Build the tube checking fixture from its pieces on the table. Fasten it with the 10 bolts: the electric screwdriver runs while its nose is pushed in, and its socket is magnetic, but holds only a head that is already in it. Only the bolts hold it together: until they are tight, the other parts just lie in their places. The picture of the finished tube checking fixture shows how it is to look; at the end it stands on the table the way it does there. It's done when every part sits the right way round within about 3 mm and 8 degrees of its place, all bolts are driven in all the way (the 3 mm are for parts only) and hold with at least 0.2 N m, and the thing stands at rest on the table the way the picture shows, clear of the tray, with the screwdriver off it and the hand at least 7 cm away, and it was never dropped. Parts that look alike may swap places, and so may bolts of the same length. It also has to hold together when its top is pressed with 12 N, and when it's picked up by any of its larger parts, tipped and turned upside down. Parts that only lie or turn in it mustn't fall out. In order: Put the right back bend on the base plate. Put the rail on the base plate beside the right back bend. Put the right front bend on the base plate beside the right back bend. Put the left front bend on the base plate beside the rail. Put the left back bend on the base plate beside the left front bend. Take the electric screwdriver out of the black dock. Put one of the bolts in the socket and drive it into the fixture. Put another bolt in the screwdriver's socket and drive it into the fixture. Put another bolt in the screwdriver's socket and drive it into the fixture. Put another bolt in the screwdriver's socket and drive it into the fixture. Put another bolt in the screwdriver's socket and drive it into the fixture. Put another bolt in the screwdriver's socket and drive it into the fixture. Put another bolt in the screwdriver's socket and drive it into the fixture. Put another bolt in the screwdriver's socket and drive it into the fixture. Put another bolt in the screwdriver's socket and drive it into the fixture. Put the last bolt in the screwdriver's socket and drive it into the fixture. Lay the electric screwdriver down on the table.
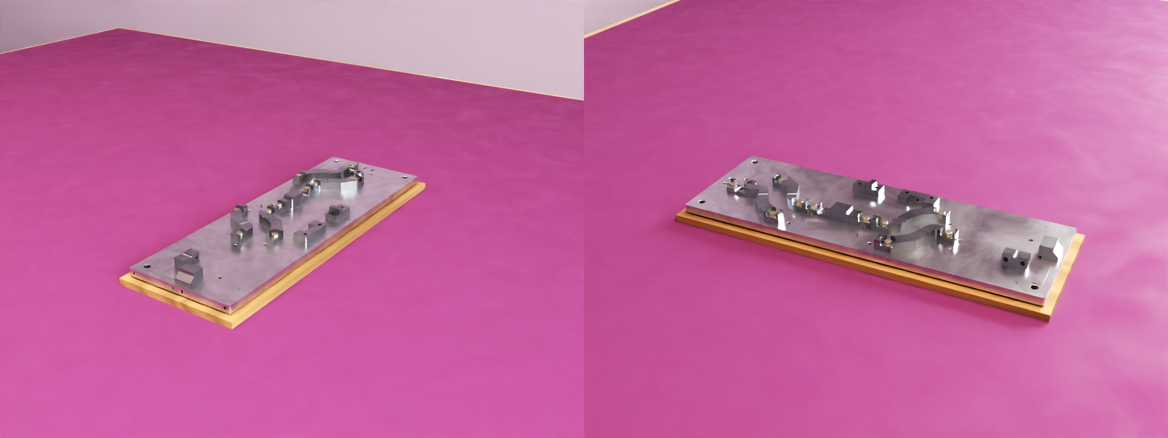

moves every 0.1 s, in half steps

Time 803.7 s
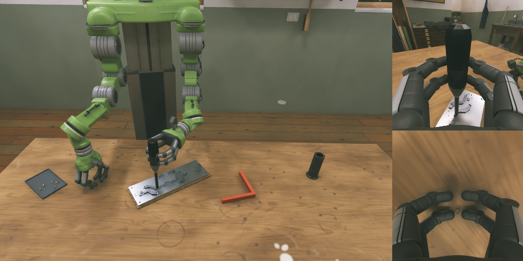C533 R399679425510599494449500414011t518486630i518513631m482514631r482487631e395622507 L464634417448513416415501553027t518521646i518478646m482478645r482521646e493637546

hold
R499498502r500499500
R498496504 L501504503
R495492506503500503500 L501500503
R484492510507500510500 L501494503
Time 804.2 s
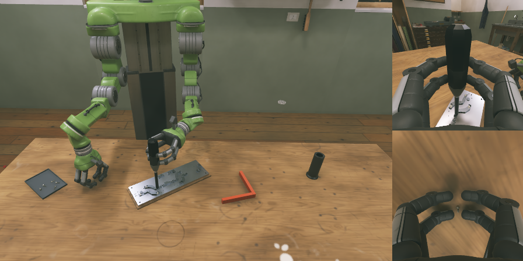C533 R397679426508600496449500414011t518486630i518513631m482514631r482486631e395621507 L464634417448514416415501553027t518521646i518478646m482478645r482521646e493637547

R477492516508500512500 L501488503
R475496517509498515500 L499480502
R475502517509498515500t500501500r500501500 L499470502
R483506512507500510500i500499500m500499500 L501456503
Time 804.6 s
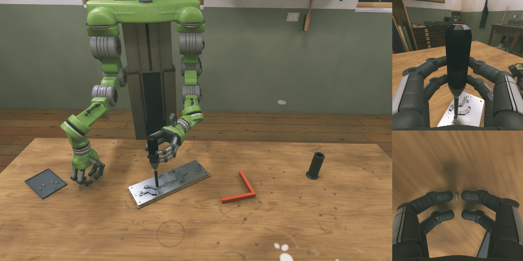C533 R392679429498600502449500414011t518487630i518513631m482514631r482486631e396620507 L463630417448514416415501553027t518521646i518478646m482478646r482521646e493636546

R491506509502500505500 L500460504
R498506505 L500470504
L501478503
R500502500
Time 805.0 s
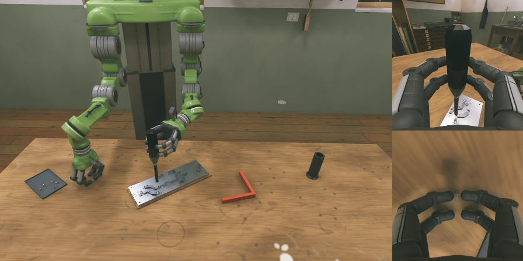C533 R391680430497600502449500414009t518487630i518512631m482513631r482487631e396621507 L464625417448514416415501553027t518521646i518478646m482478646r482521646e493634546

hold
hold
L499496502
Ri500501501
Rt500500501
hold
Ri500502501
Rt501500501 Lm500542477
hold
R501502503
hold
hold
Rt500499501
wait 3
Rt500498501
Rt499498501
hold
hold
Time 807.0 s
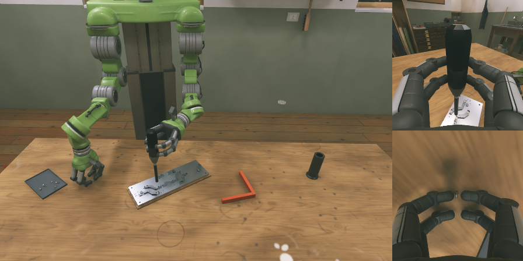C533 R391680429497600502449500414009t518487630i518513630m482513631r482487631e396621507 L464625417448514416415501553027t518521646i518478646m482478646r482521646e493634546

hold
Rt500498502
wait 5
Rt500502501i500497501m500497500r500503500
Rt500504500i500495500m500495500r500505500
hold
Rt500504500i500495500m500495500r500505500 Lr500457473
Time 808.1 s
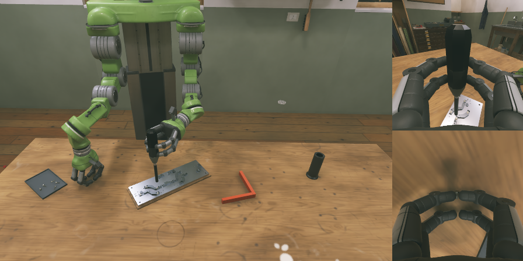C533 R391680429497600502449500414002t518491630i518509630m482509631r482491631e396621507 L463625417448514416415501553027t518521646i518478646m482478646r482521646e493634546

Rt500499500i500495500m500495500r500505500
Rt500499500i500499499m500499499r500501499
Rt500501498i500497497m500497497r500503497
R500498504t500504497i500495496m500494495r500507495
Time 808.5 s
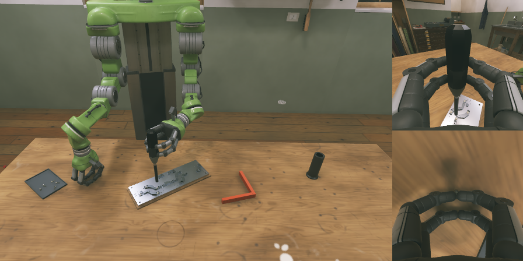C533 R391680430497600502449500414000t518491629i518507629m482506630r482493630e396621507 L463625417448514416415501553027t518521646i518478646m482478646r482521646e493634546

R501492503t500505497i500493496m500492495r500508495
R502488501t500504499i500495498m500493497
R499486502t500504499i500494497m500492496
R499486502i500493497r500508496
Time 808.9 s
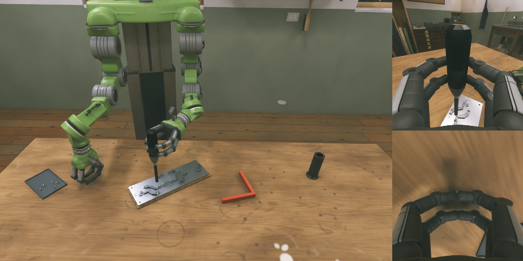C533 R391678430497600502449500414000t518493629i518506629m482506629r482494629e396620507 L463625417448514416415501553027t518521646i518478646m482478646r482521646e493634546

R501490503t500504498m500492496
Ri500492496
Rt500505497m500491495
Rr500509495
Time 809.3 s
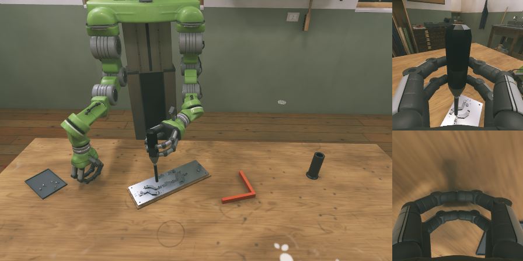C533 R391677430496600502449500414000t518493630i518505630m482506630r482494630e396619507 L463625417448514416415501553027t518521646i518478646m482478646r482521646e493634546

hold
Rt500503499i500495497m500493497r500507497
Rt500502499i500496498m500495498r500505498
hold
hold
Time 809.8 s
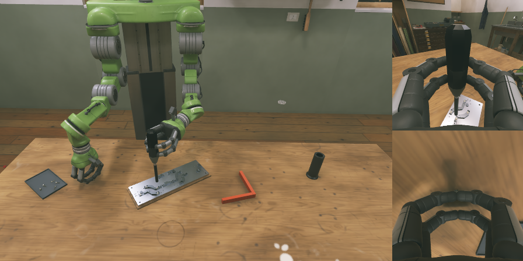C533 R391677430497600502449500414000t518493630i518505630m482506630r482494630e396619507 L463625417448514416415501553027t518521646i518478646m482478646r482521646e493634546

Rt500503499
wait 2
Rr500506497
Ri500495497m500494497
hold
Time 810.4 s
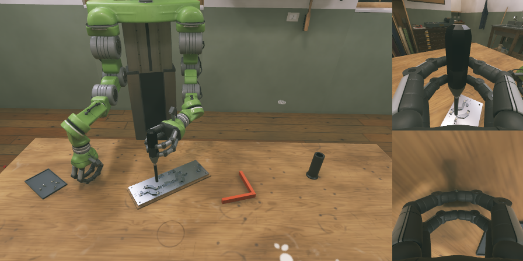C533 R391677430497600502449500414000t518494630i518505630m482506630r482494630e396619507 L463625417448514416415501553027t518521646i518478646m482478646r482521646e493634546

hold
hold
hold
hold
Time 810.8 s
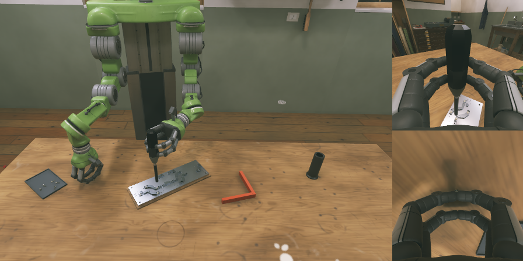C533 R391677430497600502449500414000t518494630i518505630m482506630r482494630e396619507 L463625417448514416415501553027t518521646i518478646m482478646r482521646e493634546

hold
hold
hold
hold
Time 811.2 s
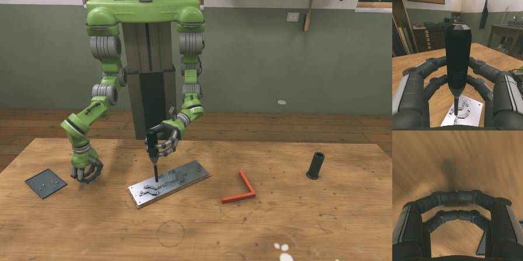C533 R391677430497600502449500414000t518494630i518505630m482506630r482494630e396619507 L463625417448514416415501553027t518521646i518478646m482478646r482521646e493634546

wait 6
R499496502499500497500 L494496504
R499496502498500495500 L484494506501502503500
R499496502495500491500 L470492508503504503500
R501496503491500487500e493514515 L458488510502506505500
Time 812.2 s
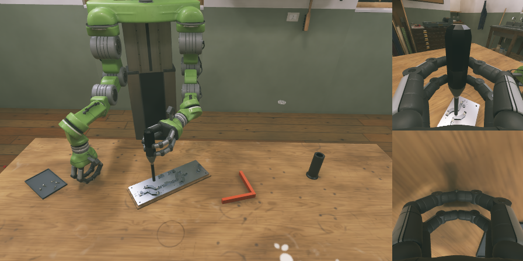C533 R391677429500600501449501414000t518494630i518505630m482506630r482494630e395620508 L460624417446514417416500554027t518521646i518478646m482478646r482521646e492634546

R500492504489500482500 L442484511503508508500
R498490504486500478500e490520522 L430482514505510509500
R499490502483500475500 L418476515505512509500e488482492
R501494503482500472500 L408480518506512511500
